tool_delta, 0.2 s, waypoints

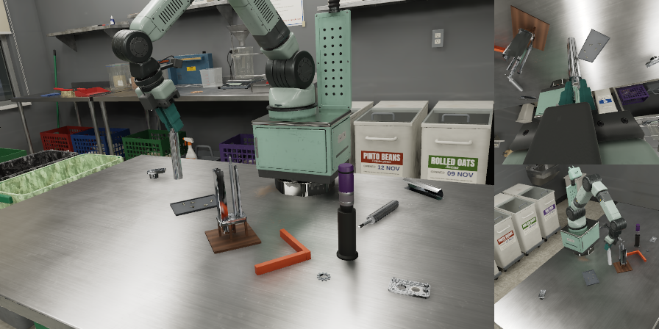R -207 193 1028, 25 91 32, -81 1 59, 15. Camera 480, -3 29 96, 100 9 0

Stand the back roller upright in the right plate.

R486452475503498508490
